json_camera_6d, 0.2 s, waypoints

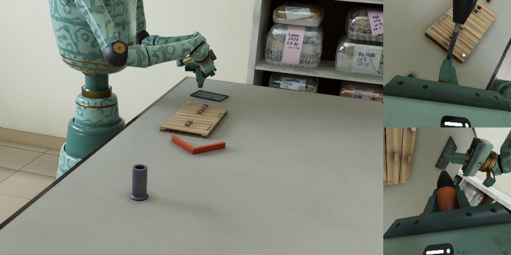R 70 -232 1993, 25 26 93, -43 -83 35, 37. L 37 -182 2112, 9 92 -38, -98 1 -20, 0. Base. Camera 643, 6 -94 -34
{"right": {"position": [0.070, -0.232, 1.993], "rotation": [-0.867, 0.488, 0.101, -0.429, -0.834, 0.346], "gripper": 0.037}, "left": {"position": [0.037, -0.182, 2.112], "rotation": [0.184, -0.393, -0.901, -0.979, 0.007, -0.203], "gripper": 0.000}, "base": [0.000, 0.000, 0.000]}

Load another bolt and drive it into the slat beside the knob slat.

{"right": {"position": [0.071, -0.233, 1.993], "rotation": [-0.869, 0.484, 0.105, -0.426, -0.839, 0.338], "gripper": 0.000}, "left": {"position": [0.037, -0.182, 2.111], "rotation": [0.182, -0.400, -0.899, -0.979, 0.010, -0.202], "gripper": 0.000}, "base": [0.000, -0.001, 0.000]}
